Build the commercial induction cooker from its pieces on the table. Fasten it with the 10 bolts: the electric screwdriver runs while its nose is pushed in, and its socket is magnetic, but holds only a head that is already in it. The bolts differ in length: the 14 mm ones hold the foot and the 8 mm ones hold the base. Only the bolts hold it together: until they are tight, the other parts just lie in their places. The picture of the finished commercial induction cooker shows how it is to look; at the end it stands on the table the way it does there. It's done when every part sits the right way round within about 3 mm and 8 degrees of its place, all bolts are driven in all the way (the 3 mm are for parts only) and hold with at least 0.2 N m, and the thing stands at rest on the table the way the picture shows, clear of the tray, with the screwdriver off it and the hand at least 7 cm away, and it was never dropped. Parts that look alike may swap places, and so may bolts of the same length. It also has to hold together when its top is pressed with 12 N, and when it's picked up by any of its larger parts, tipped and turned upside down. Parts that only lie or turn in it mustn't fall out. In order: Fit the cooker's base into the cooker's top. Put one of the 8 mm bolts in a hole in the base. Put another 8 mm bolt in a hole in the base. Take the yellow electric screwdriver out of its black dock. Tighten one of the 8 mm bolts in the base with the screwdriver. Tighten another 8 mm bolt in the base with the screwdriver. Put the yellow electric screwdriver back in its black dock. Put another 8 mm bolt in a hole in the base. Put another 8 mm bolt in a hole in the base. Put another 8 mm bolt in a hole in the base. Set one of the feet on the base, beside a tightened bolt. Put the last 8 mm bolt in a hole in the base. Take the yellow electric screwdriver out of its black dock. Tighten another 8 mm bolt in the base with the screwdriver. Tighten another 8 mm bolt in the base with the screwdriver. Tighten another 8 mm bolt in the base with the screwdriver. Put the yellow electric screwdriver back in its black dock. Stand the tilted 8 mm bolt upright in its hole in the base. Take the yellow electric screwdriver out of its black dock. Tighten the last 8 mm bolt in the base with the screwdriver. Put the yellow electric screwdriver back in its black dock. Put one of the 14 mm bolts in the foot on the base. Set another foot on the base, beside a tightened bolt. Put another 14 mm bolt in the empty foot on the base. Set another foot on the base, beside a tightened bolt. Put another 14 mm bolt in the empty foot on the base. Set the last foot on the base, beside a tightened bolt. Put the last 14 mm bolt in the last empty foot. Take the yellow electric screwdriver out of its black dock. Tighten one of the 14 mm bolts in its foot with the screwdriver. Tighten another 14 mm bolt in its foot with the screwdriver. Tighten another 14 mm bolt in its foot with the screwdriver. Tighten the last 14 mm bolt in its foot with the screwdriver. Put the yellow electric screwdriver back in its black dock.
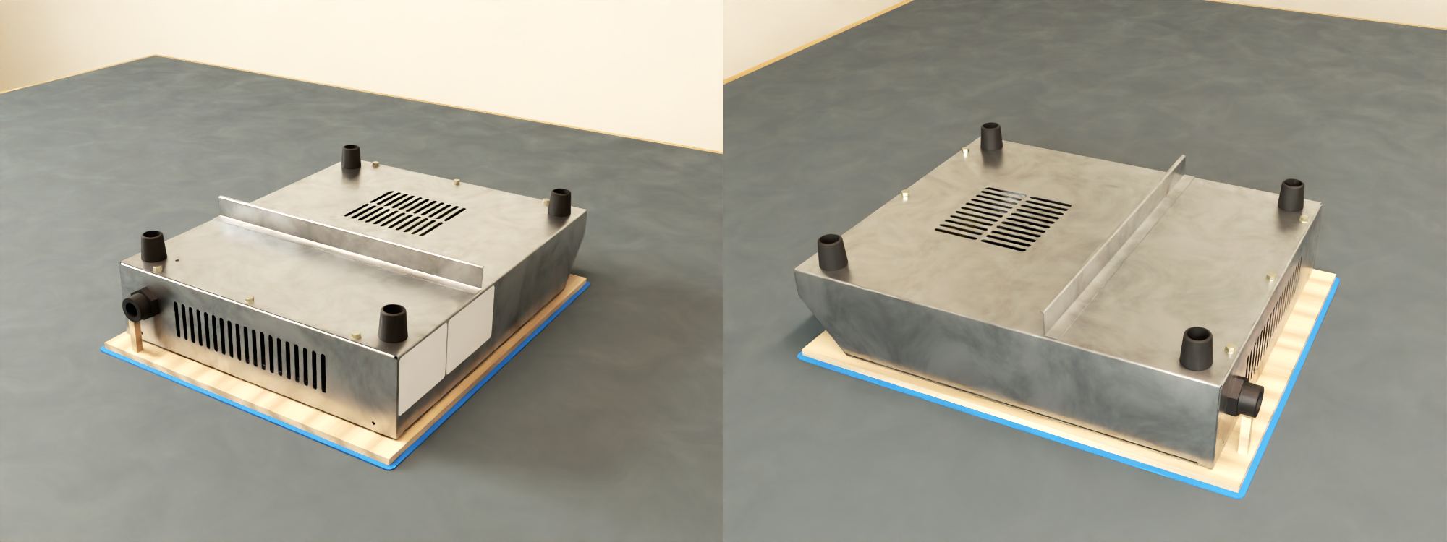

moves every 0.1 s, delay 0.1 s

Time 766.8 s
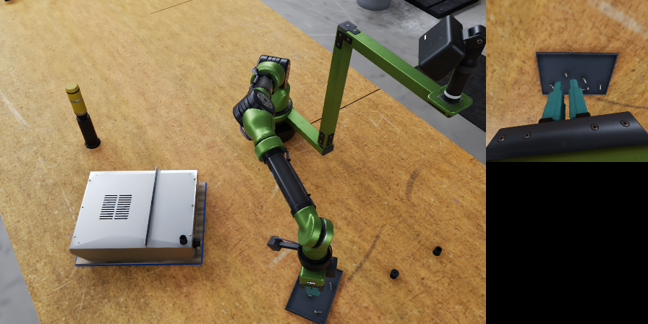C549 R543734361510599498523500597013e509664434

hold
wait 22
R498502500
R496506501
R493512502
R491517503
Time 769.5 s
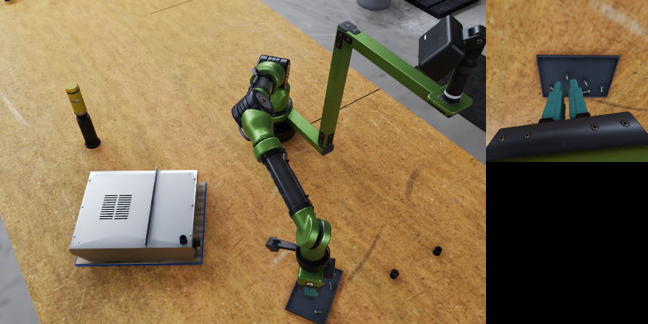C549 R541736362510599498523500597013e508664434

R492518502
R495515502
R498511501
R499507500
R499504500
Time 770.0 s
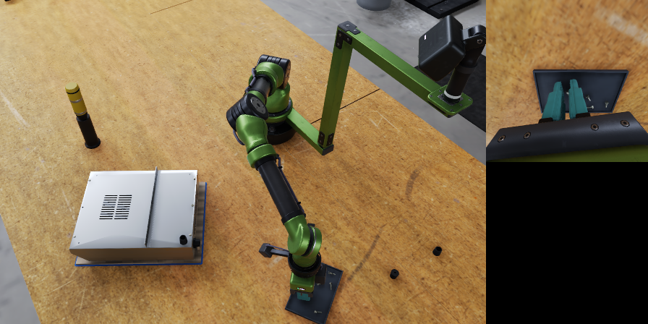C549 R538744362510599498523500597013e505667434

hold
hold
R500500499
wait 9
R500501500500500500487
hold
hold
hold
hold
hold
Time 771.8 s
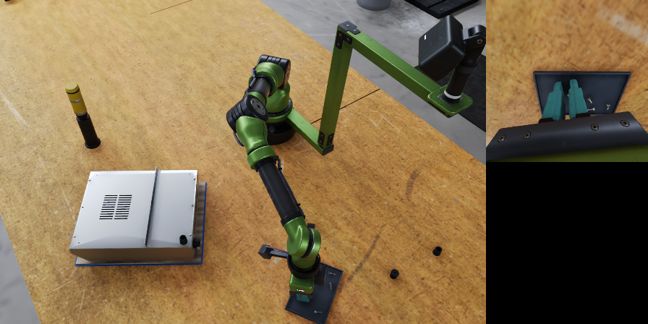C549 R538745362510599498523500597013e505668434

hold
R500500500
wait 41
R500499500
R500497500
R500493501
